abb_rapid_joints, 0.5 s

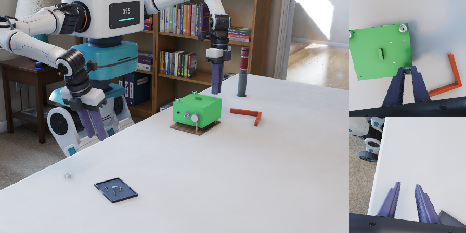R joints 63 87 -72 88 -70 81 -92, 384 -471 96, 1 37 -93, 100 0 1, 34. L joints 113 10 -127 76 -57 67 51, 526 73 136, 0 0 -100, 0 100 0, 17. Torso joints 329. Camera 1226 -1449 615, -47 81 -34, 86 51 3
T_ROB_R: MoveAbsJ [63.2,86.8,-72.0,87.8,-69.5,81.2,-92.3], vmax, fine, tool0;
T_ROB_R: g_MoveTo 33.9;
T_ROB_L: MoveAbsJ [113.0,10.4,-127.3,76.1,-57.4,66.6,51.5], vmax, fine, tool0;
T_ROB_L: g_MoveTo 16.9;
Set_torso [329.2];

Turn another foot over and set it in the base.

T_ROB_R: MoveAbsJ [61.1,86.1,-72.1,83.0,-87.6,79.2,-94.2], vmax, fine, tool0;
T_ROB_L: MoveAbsJ [113.0,10.4,-127.2,76.1,-57.4,66.7,51.4], vmax, fine, tool0;
T_ROB_L: g_MoveTo 0.0;
